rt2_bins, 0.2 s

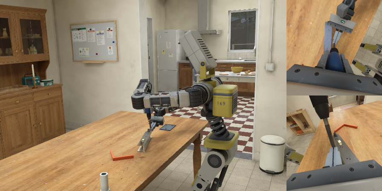R 451 -25 868, -7 91 -41, 100 8 0, 2. L 448 17 1007, 3 -23 -97, -98 -17 1, 36. Base. Camera -454 1612 1481, 50 -85 -19, -87 -50 -4

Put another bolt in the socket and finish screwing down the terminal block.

0 128 128 128 128 128 128 255 128 127 124 128 128 128 194 128 128 128
